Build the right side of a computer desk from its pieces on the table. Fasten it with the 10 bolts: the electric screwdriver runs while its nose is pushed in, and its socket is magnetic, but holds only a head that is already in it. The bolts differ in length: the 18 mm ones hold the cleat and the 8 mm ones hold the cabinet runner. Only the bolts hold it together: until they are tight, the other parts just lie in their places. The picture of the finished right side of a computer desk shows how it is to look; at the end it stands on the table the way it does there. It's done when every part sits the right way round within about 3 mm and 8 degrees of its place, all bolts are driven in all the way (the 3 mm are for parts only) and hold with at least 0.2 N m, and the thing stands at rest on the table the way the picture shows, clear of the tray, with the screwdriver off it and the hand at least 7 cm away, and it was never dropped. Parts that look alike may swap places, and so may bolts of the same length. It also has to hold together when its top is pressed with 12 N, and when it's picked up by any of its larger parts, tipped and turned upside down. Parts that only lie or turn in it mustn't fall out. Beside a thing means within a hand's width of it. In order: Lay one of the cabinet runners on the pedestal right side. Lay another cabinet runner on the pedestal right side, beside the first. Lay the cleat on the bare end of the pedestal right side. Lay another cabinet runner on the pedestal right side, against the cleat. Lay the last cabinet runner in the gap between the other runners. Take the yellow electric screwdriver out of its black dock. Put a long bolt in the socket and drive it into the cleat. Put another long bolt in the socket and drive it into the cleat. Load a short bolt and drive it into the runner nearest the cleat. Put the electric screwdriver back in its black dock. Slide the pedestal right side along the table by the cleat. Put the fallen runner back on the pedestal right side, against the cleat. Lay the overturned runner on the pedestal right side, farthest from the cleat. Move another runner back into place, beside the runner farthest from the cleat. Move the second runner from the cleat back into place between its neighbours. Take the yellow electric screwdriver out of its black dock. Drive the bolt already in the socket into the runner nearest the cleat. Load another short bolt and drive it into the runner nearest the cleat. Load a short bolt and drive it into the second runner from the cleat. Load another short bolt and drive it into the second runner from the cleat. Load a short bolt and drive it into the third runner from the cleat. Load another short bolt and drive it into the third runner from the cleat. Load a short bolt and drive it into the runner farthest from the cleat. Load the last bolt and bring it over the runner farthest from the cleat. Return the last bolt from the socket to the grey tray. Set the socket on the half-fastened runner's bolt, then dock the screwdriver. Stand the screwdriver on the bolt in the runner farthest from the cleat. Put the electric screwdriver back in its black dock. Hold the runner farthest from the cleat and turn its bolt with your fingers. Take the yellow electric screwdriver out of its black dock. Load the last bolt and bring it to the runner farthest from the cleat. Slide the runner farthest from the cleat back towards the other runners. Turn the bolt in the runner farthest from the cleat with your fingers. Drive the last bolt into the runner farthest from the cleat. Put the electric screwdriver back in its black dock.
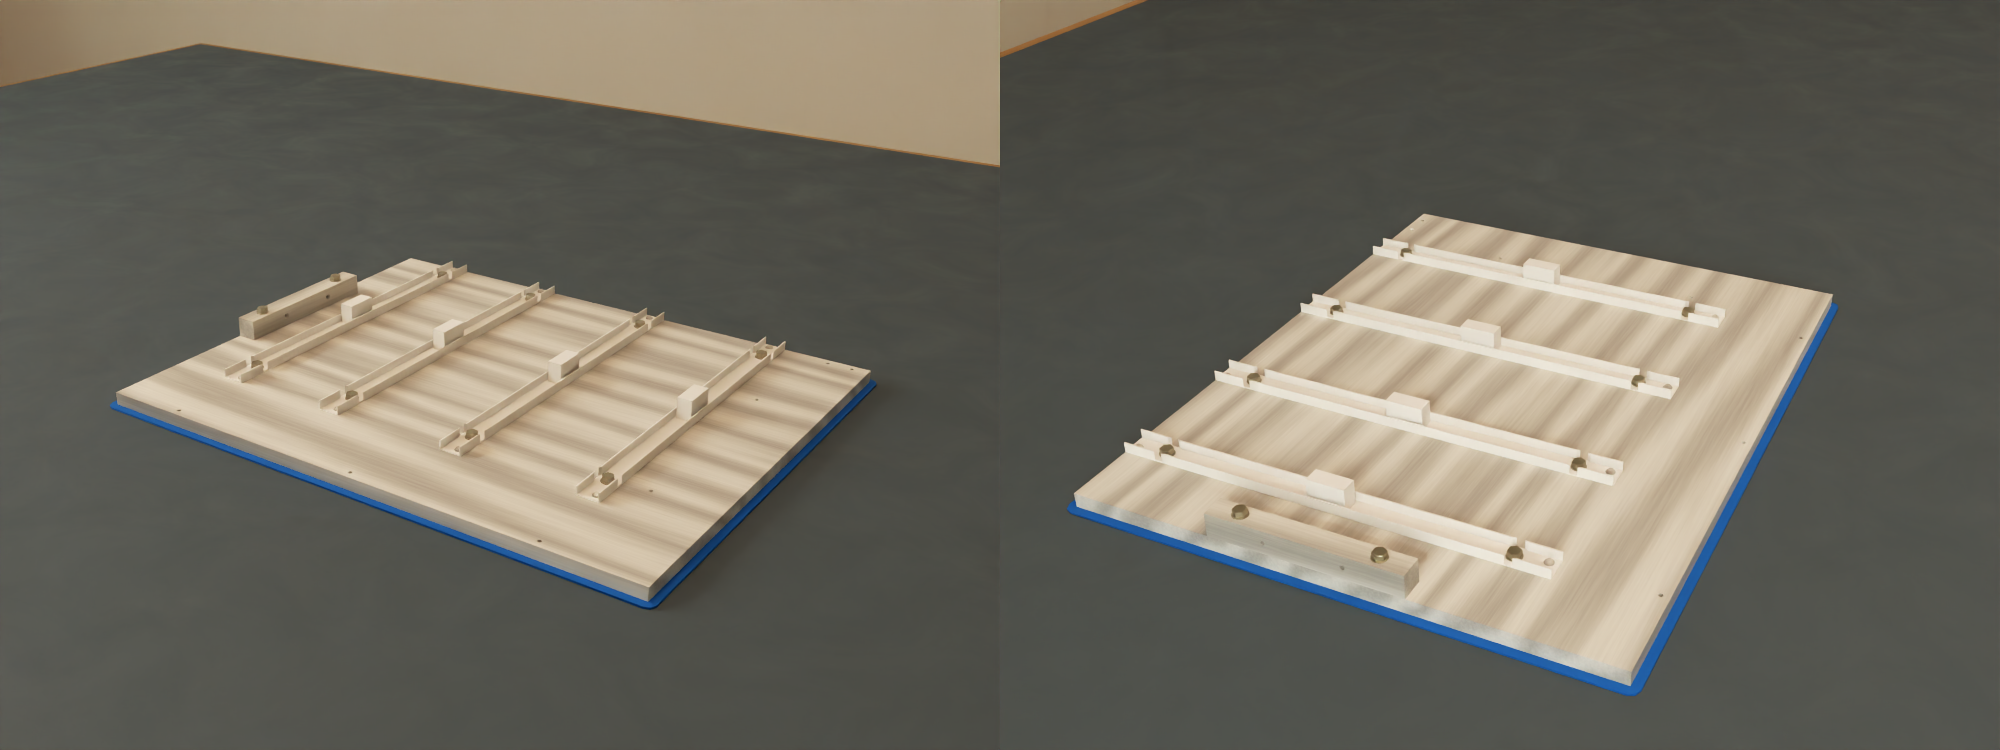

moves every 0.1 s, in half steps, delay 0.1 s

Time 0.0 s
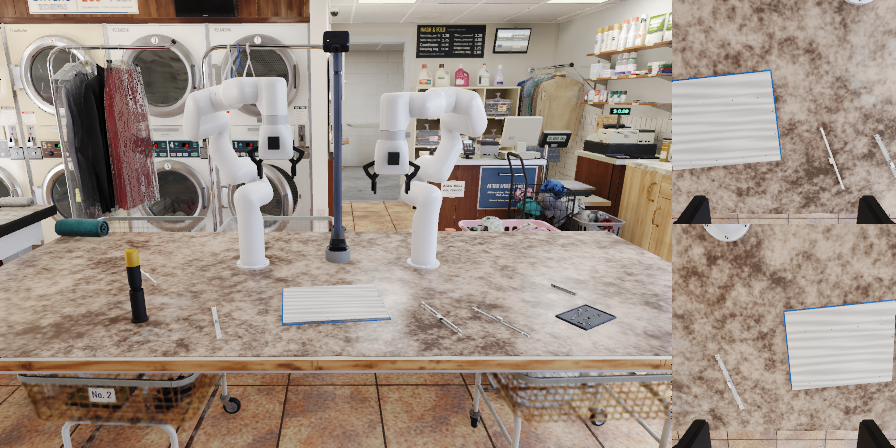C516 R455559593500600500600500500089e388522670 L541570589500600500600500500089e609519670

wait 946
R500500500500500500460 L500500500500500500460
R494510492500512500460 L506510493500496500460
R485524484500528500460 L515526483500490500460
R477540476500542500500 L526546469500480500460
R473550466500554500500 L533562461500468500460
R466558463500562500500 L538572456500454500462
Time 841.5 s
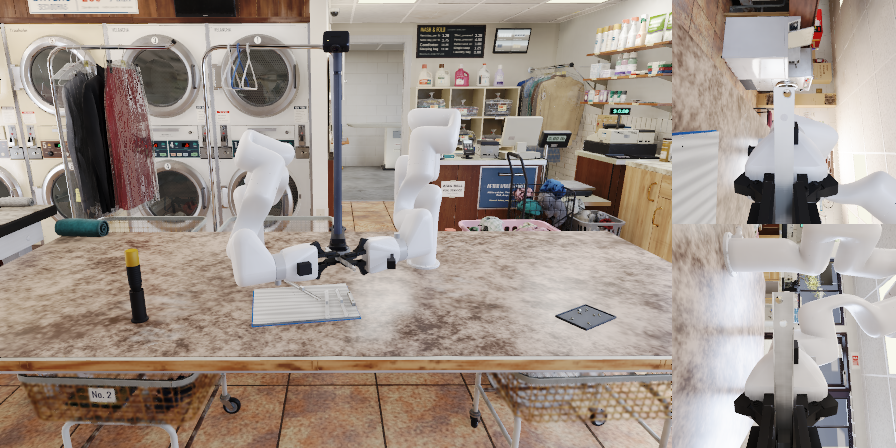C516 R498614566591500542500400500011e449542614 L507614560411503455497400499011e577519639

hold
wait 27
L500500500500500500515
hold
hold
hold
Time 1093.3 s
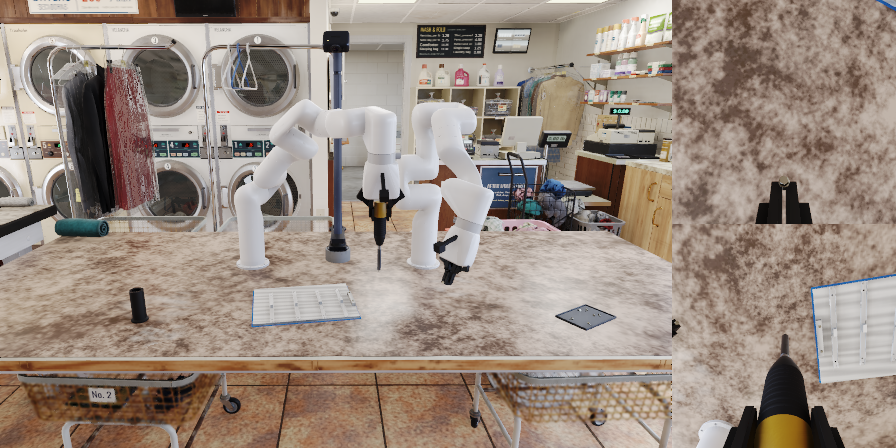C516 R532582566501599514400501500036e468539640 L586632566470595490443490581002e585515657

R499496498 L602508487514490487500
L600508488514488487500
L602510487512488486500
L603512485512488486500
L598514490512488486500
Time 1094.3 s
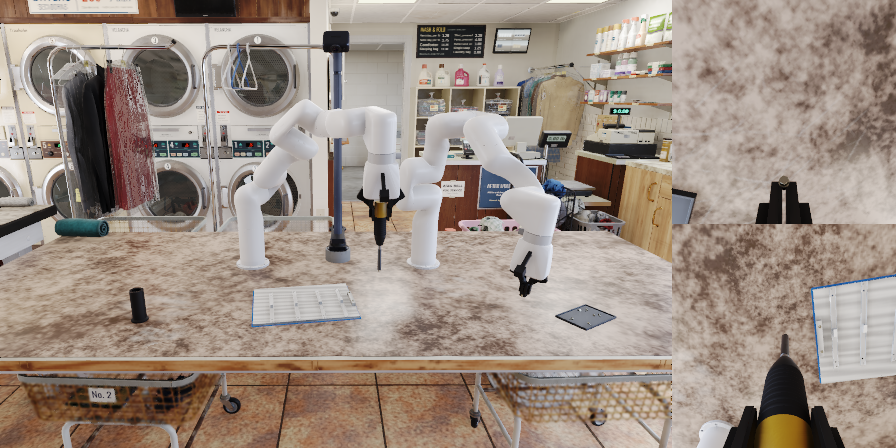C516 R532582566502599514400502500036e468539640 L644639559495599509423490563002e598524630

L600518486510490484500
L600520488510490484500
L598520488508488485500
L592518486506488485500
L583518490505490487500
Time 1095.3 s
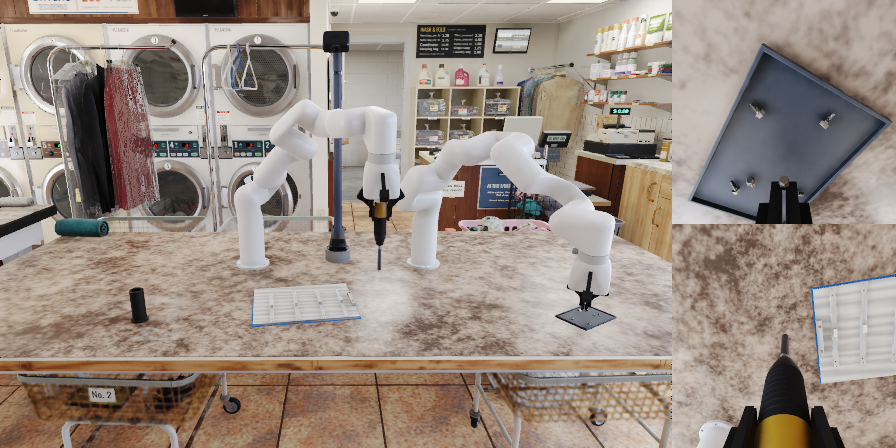C516 R532582566502599514400502500036e468539640 L682646554512597521414500550002e609542612

hold
hold
hold
hold
hold
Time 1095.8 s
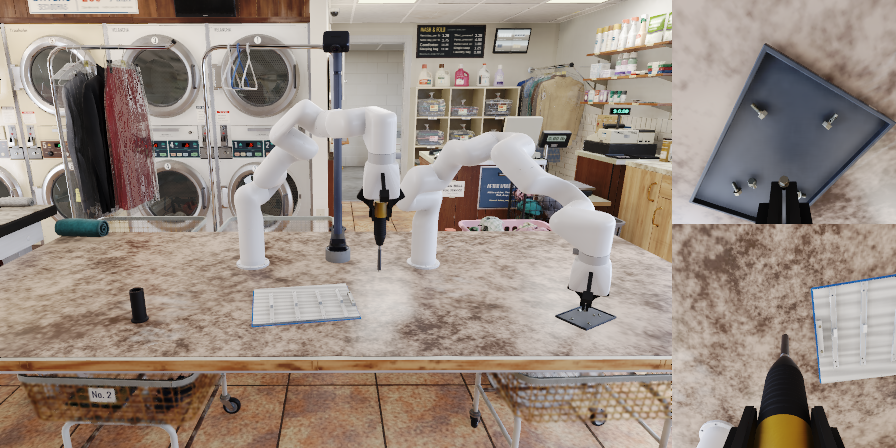C516 R532582566502599514400501500036e468539640 L682647554512597521414500551002e610542612

hold
hold
hold
hold
hold
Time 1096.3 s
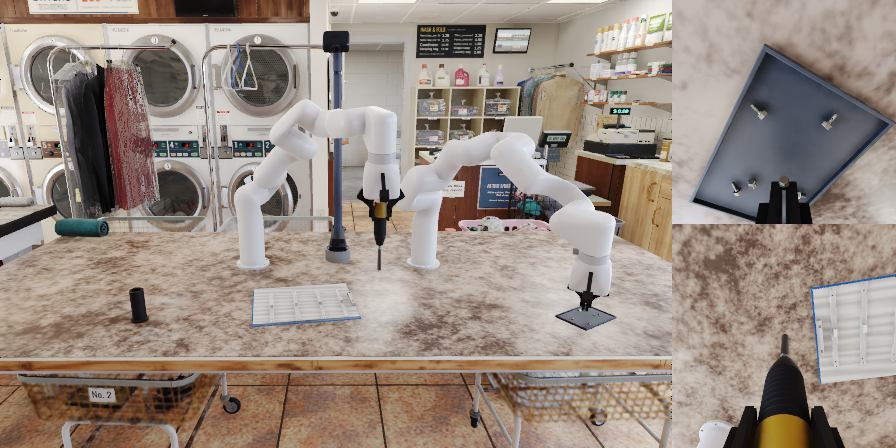C516 R532582566502599514400501500036e468539640 L682647554512597521414500551002e610542612

hold
hold
hold
hold
hold
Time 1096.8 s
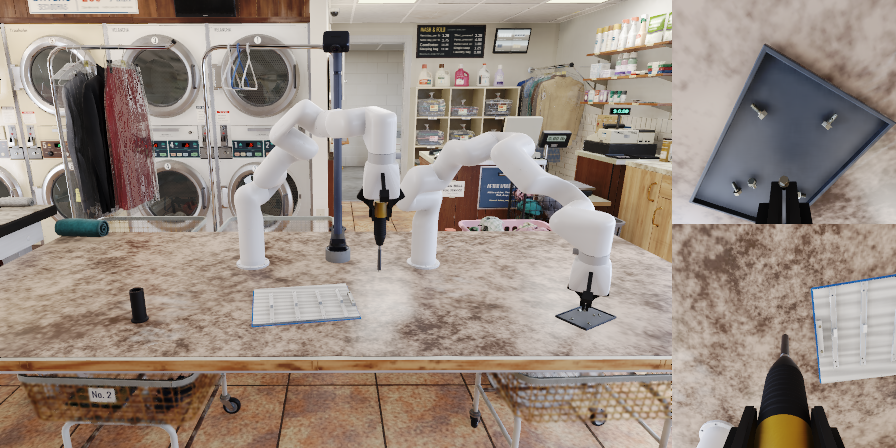C516 R532582566502599514400501500036e468539640 L682647554512597521414500551002e610542612

hold
hold
hold
hold
hold
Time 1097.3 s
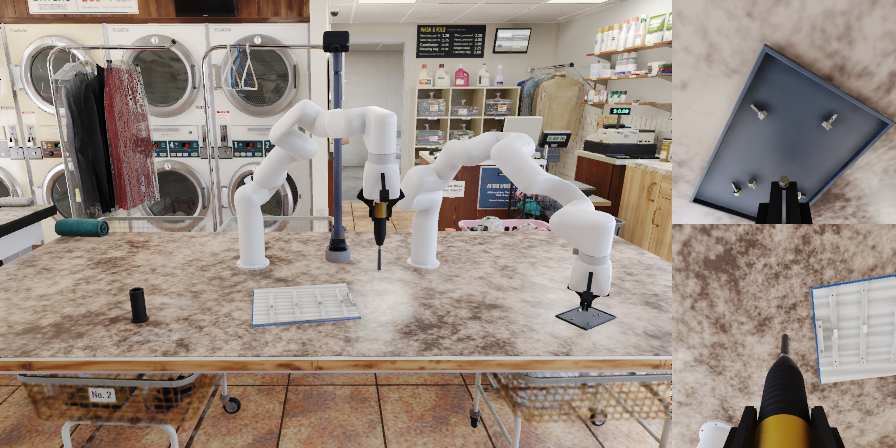C516 R532582566502599514400501500036e468539640 L682647554512597521414500551002e610542612

hold
hold
hold
hold
hold
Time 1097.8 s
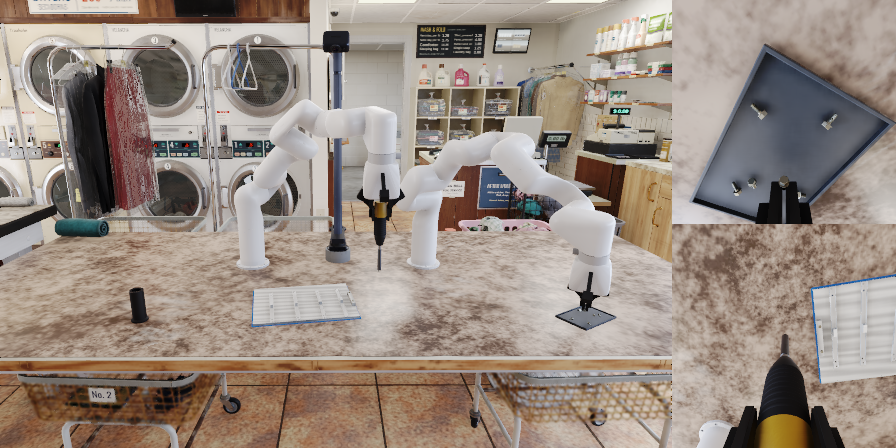C516 R532582566502599514400501500036e468539640 L682647554512597521414500551002e610542612

hold
hold
hold
hold
hold
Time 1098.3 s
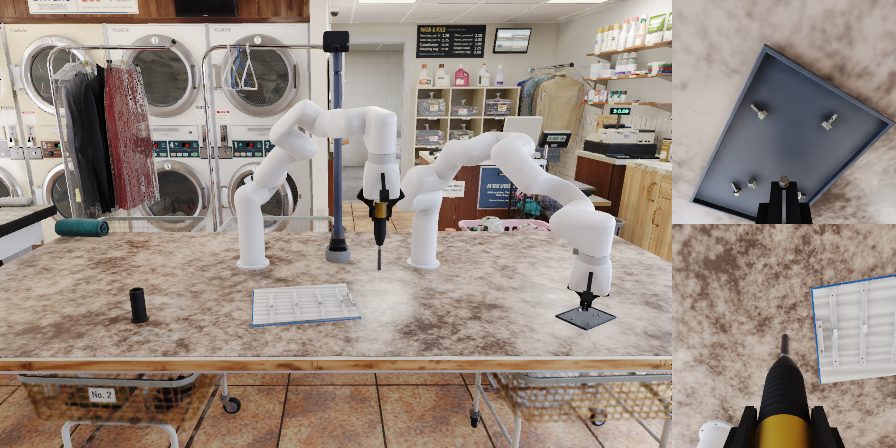C516 R532582566502599514400501500036e468539640 L682647554512597521414500551002e610542612

hold
L500504500
L500510500
L500514500
L500514500
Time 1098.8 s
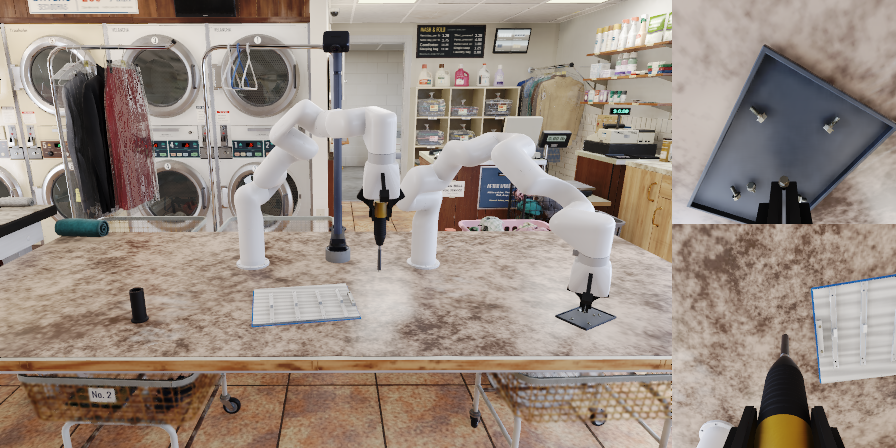C516 R532582566502599514400501500036e468539640 L682648554512597521414500551002e610542612

L500512500
L500510500
L500508500
L500506500
hold
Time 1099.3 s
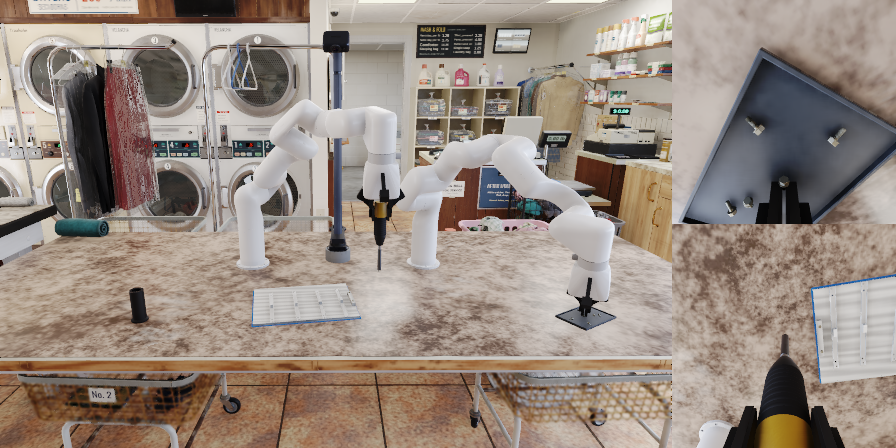C516 R532582566502599514400501500036e468539640 L682651554512597521414500551002e610544611

L500502500
hold
hold
hold
hold
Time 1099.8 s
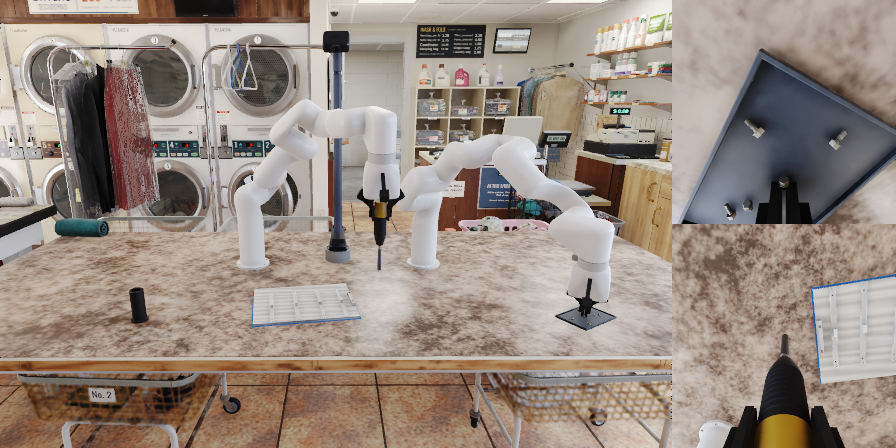C516 R532582566502599514400501500036e468539640 L682651554512597521414500551002e610544611

hold
hold
hold
hold
L500500500500500500514
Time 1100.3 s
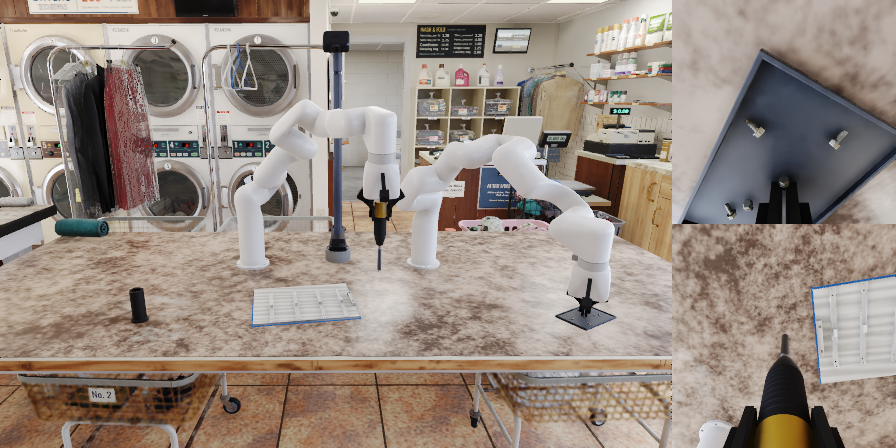C516 R532582566502599514400501500036e468539640 L682651554512597521414500551002e610544611

L500500500500500500505
hold
hold
hold
hold
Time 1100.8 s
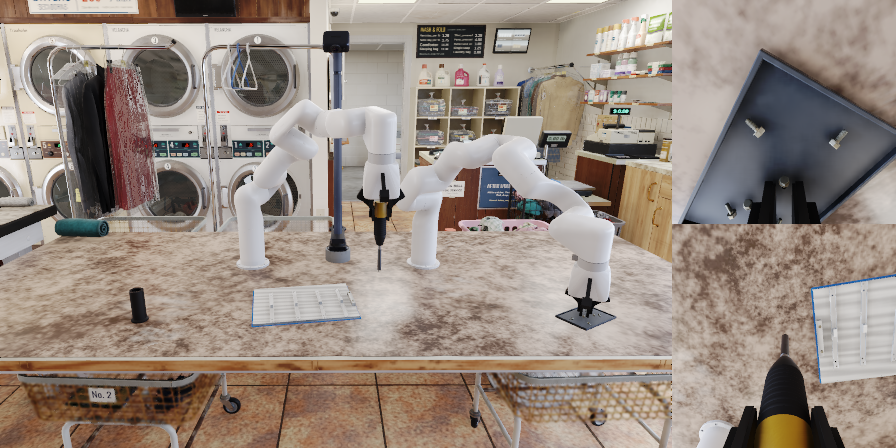C516 R532582566502599514400501500036e468539640 L682651554512597521414500551011e610544611

hold
hold
hold
hold
hold
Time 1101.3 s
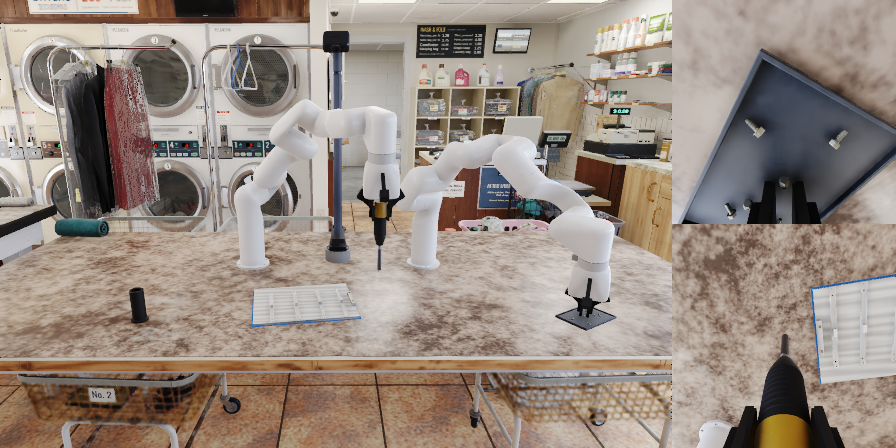C516 R532582566502599514400501500036e468539640 L682651554512597521414500551011e610544611

hold
hold
hold
hold
hold
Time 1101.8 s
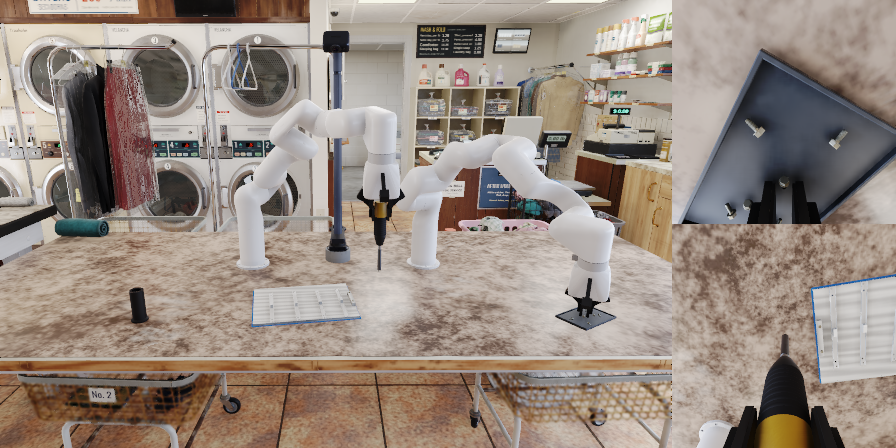C516 R532582566502599514400501500036e468539640 L682651554512597521414500551011e610544611

hold
hold
hold
hold
hold
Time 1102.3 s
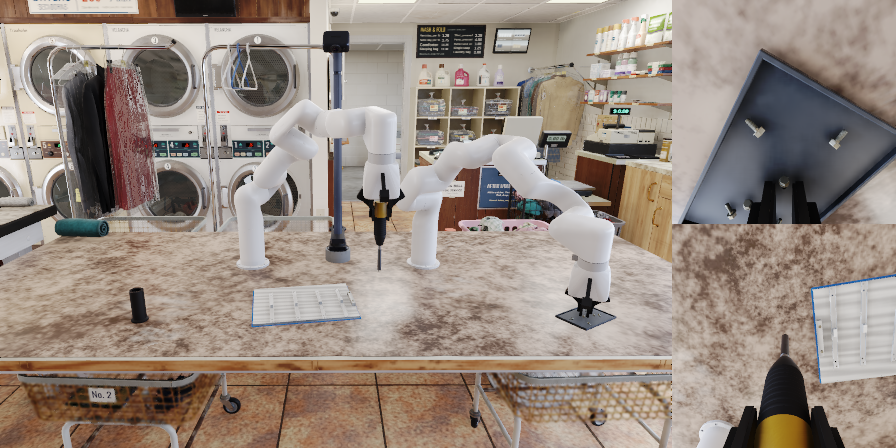C516 R532582566502599514400501500036e468539640 L682651554512597521414500551011e610544611

hold
hold
hold
hold
hold
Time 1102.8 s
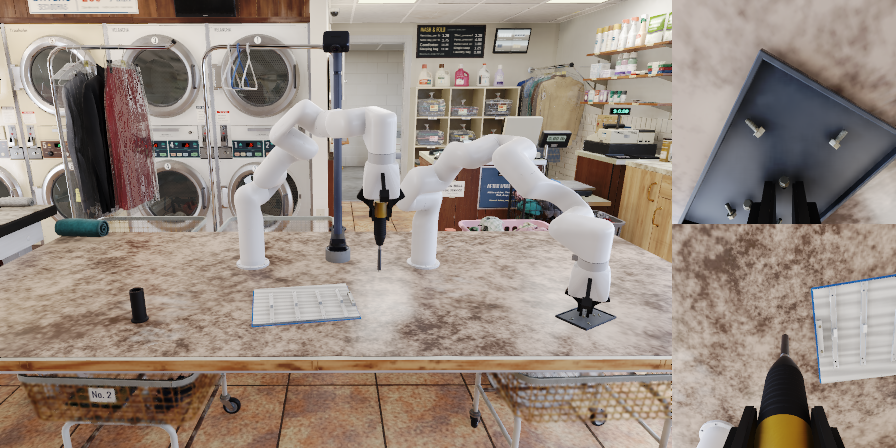C516 R532582566502599514400501500036e468539640 L682651554512597521414500551011e610544611

hold
hold
hold
hold
hold
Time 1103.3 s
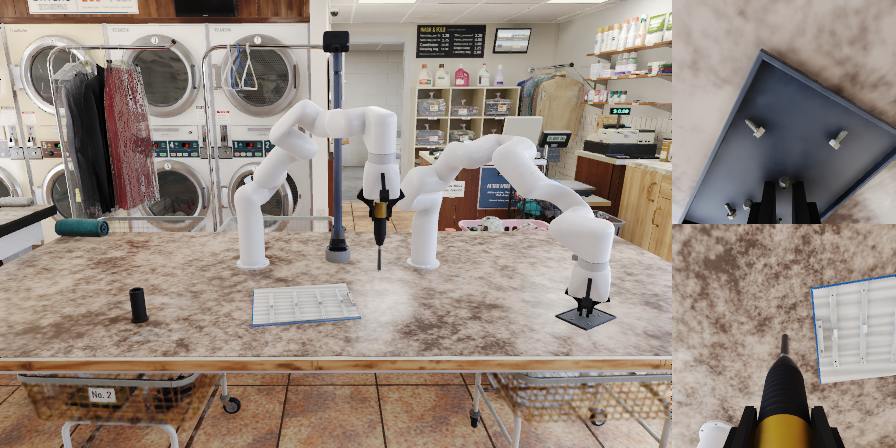C516 R532582566502599514400501500036e468539640 L682651554512597521414500551011e610544611

hold
hold
hold
hold
hold
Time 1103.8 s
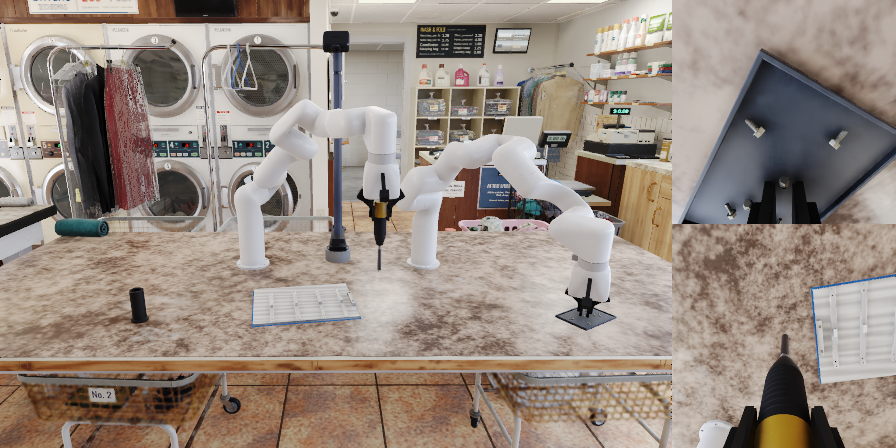C516 R532582566502599514400501500036e468539640 L682651554512597521414500551011e610544611

hold
hold
hold
hold
hold
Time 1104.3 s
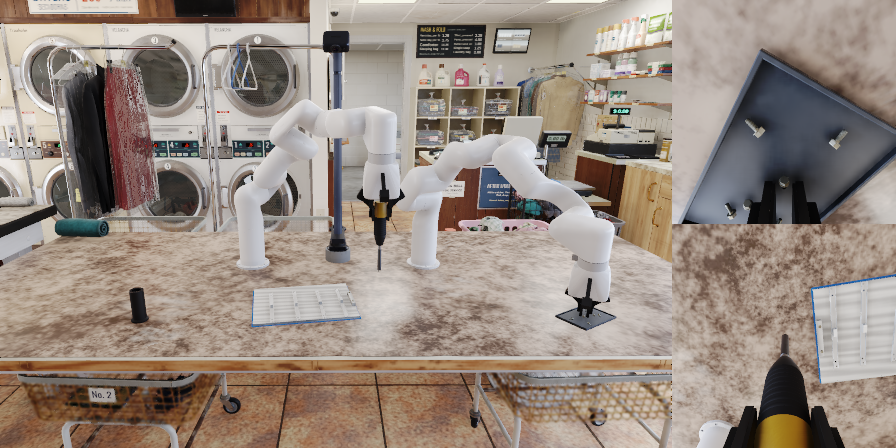C516 R532582566502599514400501500036e468539640 L682651554512597521414500551011e610544611

hold
hold
hold
hold
hold
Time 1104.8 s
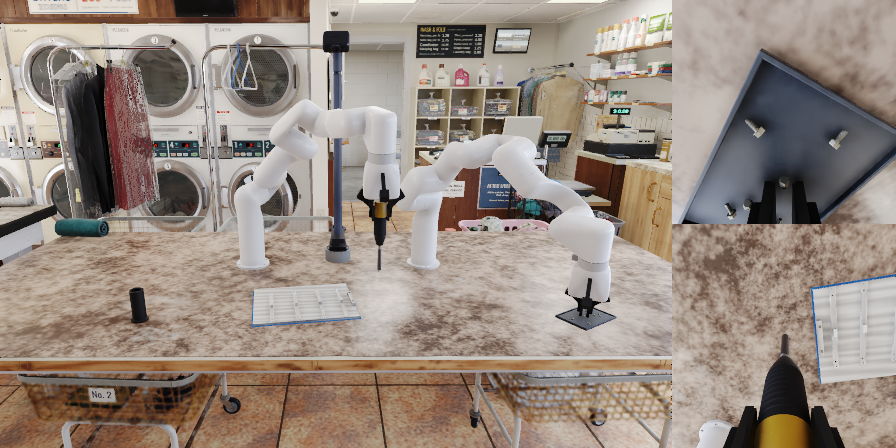C516 R532582566502599514400501500036e468539640 L682651554512597521414500551011e610544611

hold
hold
hold
hold
hold
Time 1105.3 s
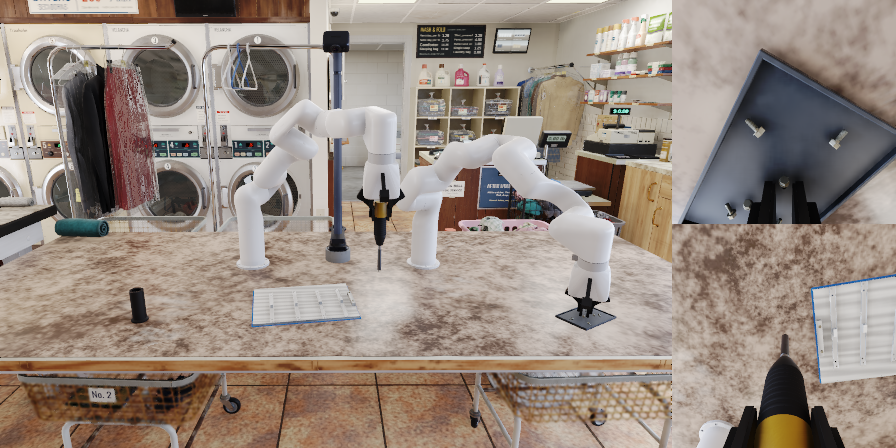C516 R532582566502599514400501500036e468539640 L682651554512597521414500551011e610544611

hold
hold
hold
hold
hold
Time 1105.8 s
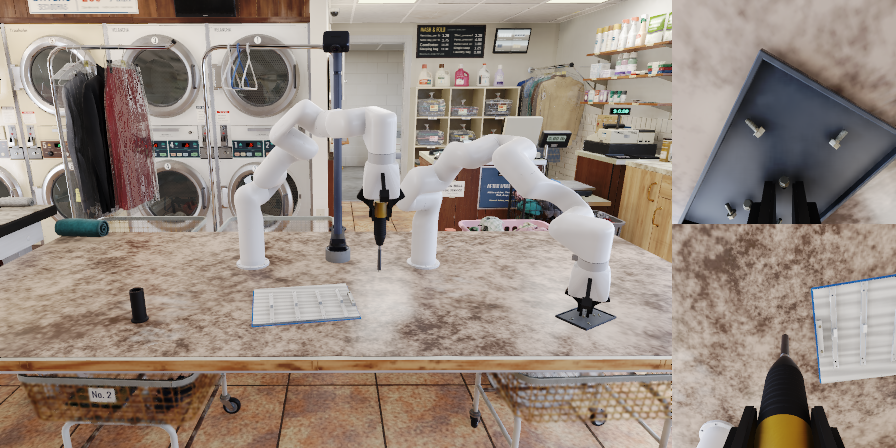C516 R532582566502599514400501500036e468539640 L682651554512597521414500551011e610544611

hold
hold
hold
hold
hold
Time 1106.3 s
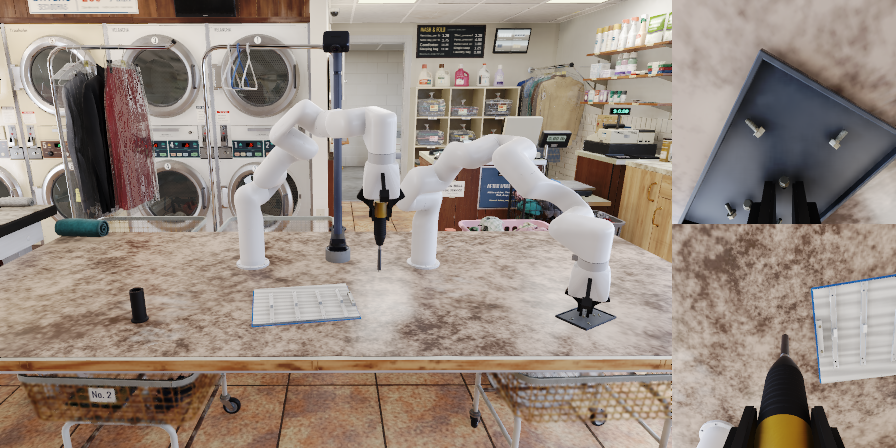C516 R532582566502599514400501500036e468539640 L682651554512597521414500551011e610544611

hold
hold
hold
hold
L500498500
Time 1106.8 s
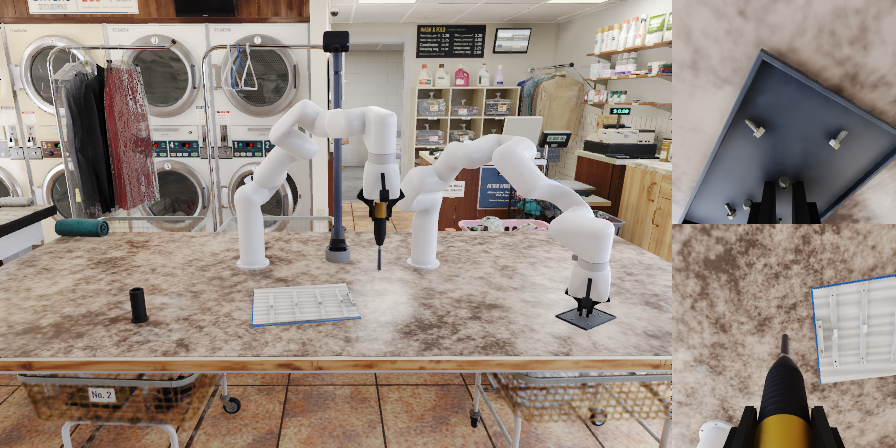C516 R532582566502599514400501500036e468539640 L682651554512597521414500551011e610544611

L498484500
L492466500500502502503
L465458501499506512500
L430466507499512527500
L407476508497516534494
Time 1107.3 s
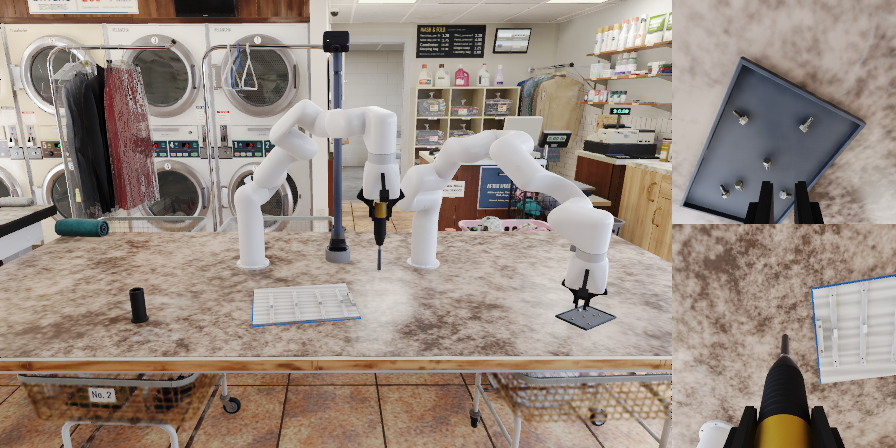C516 R532582566502599514400501500036e468539640 L674644554504598520417492555014e609538615

L401478508497518538500
L399480508496518540500
L397484509494518542500
L397484509492518541500
L397486509490516541500
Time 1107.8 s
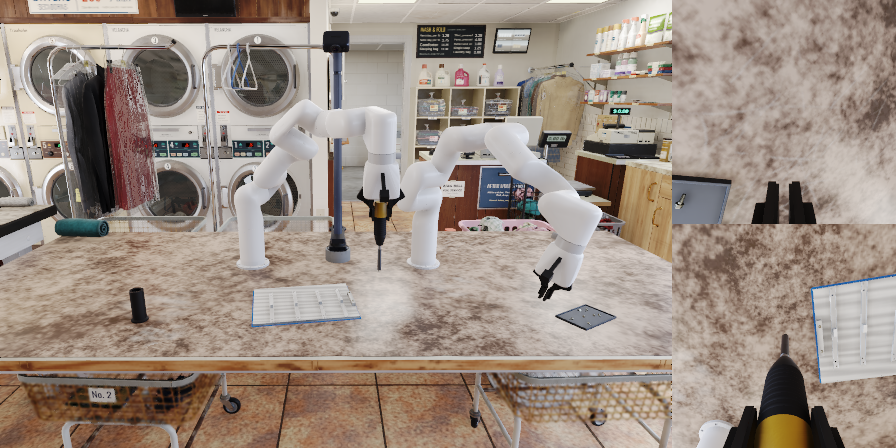C516 R532582566502599514400501500036e468539640 L650639556475595517432471568006e608533622

L397486509490516541500
L399486509488516540500
L397486509486516540500
L399488509486514540500
L397490509486514540500
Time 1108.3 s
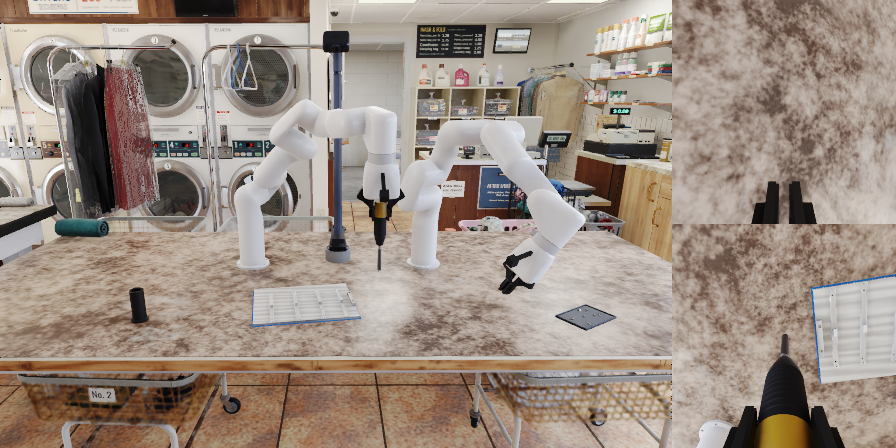C516 R532582566502599514400501500036e468539640 L622636559445583513457459580006e607528627

L397492509484514539500
L399490509482512539500
L399490509480510540500
L397492509480510540500
L401492508480508538500
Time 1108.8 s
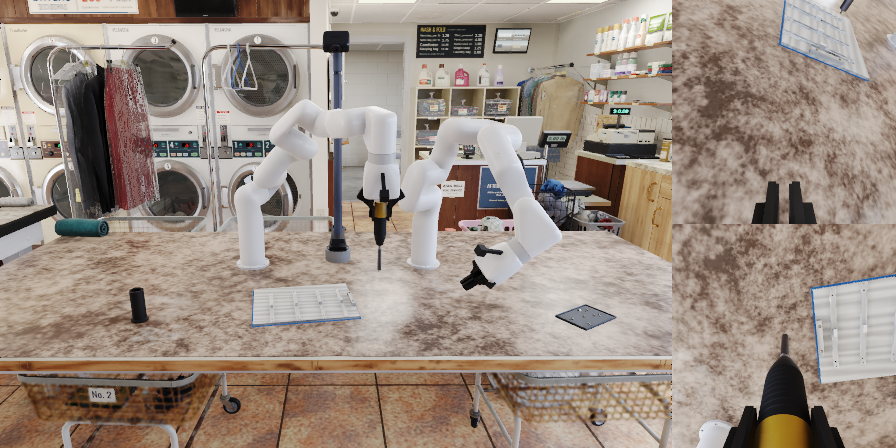C516 R532582566502599514400501500036e468539640 L593633562420560510483462591006e606527629

L407494508481506534500
L422496507482504529500
L435498506485504525500
L447498505488502522500
L439498505486502523500
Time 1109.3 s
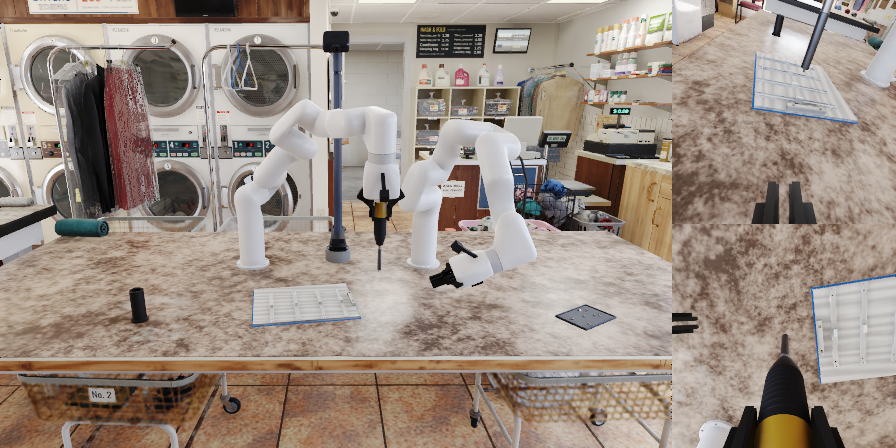C516 R532582566502599514400501500036e468539640 L572632563407537507497475597006e607529627

L426498506483502527500
L414498507480502532500
L405500507477502535500
L405500509480500532500
L414502507483498527500
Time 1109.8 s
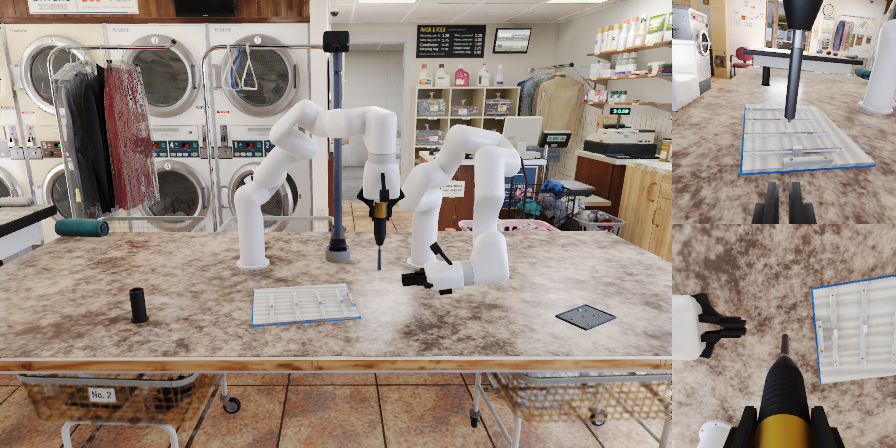C516 R532582566502599514400501500036e468539640 L547631565400508505504494600006e610536619

L429502505489498518500
R500498500 L443500504496498509500
L458496502
L470496503
L485498500
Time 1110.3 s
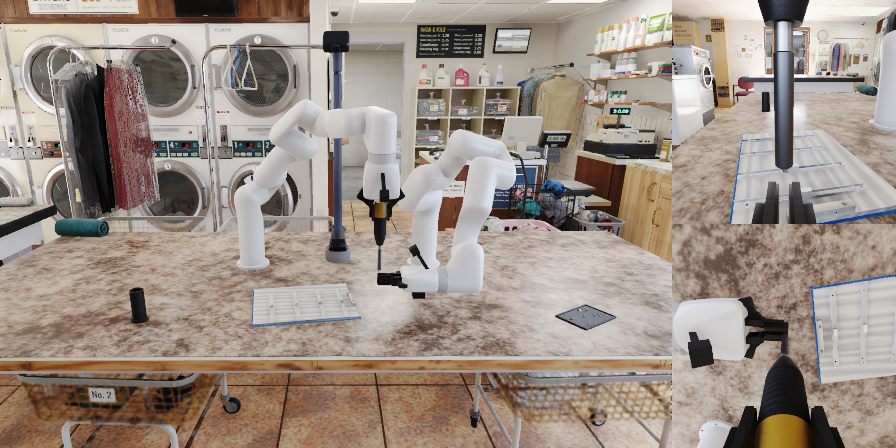C516 R532582566502599514400501500036e468539640 L533631566400500504504500600006e609539615

hold
hold
hold
hold
hold
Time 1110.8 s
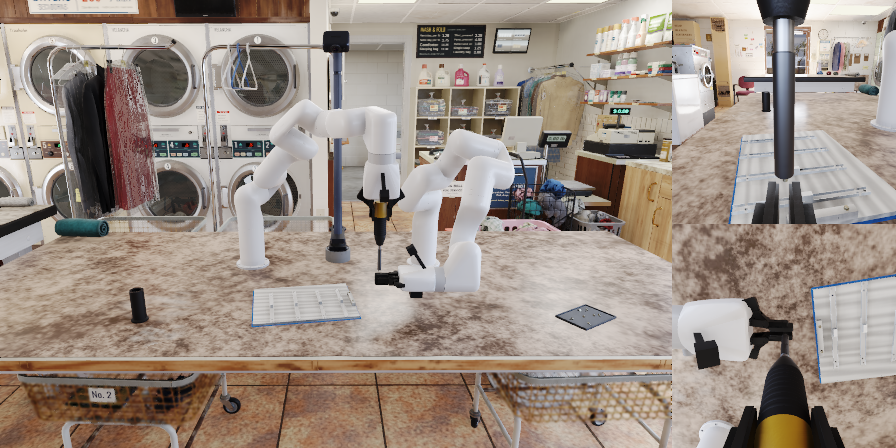C516 R532582566502599514400501500036e468539640 L532631566400500503503500600006e609538615

hold
hold
hold
hold
hold
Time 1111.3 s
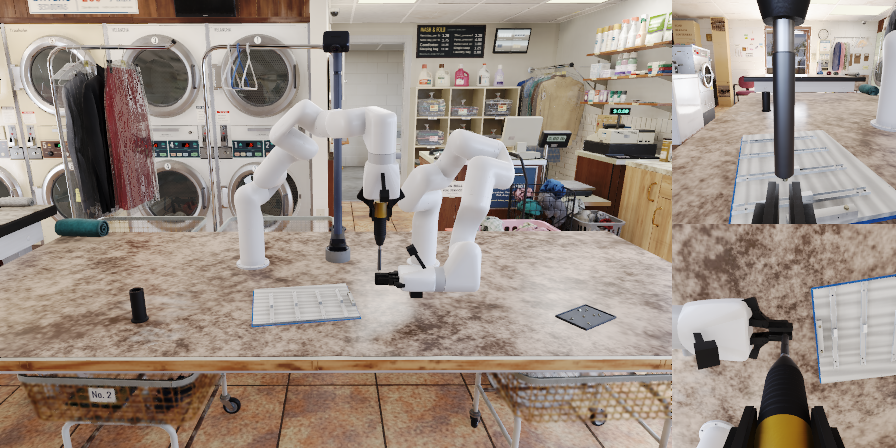C516 R532582566502599514400501500036e468539640 L532631566400500503503500600006e609538615

hold
hold
hold
hold
hold
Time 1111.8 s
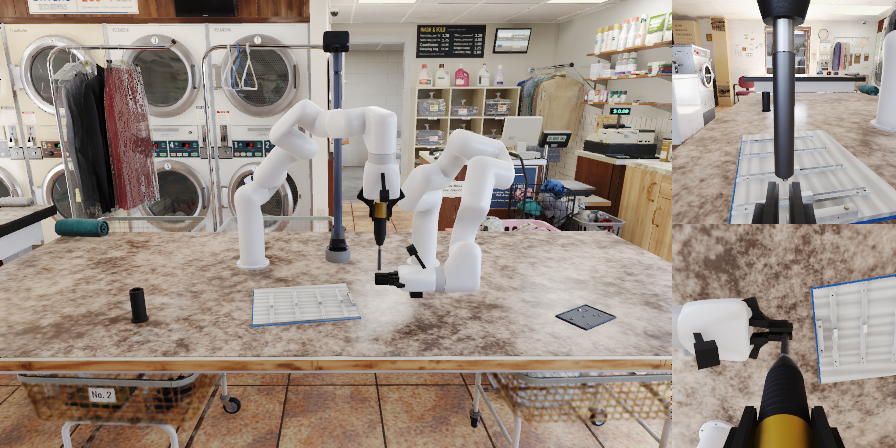C516 R532582566502599514400501500036e468539640 L532631566400500503503500600006e609538615

hold
hold
hold
hold
hold
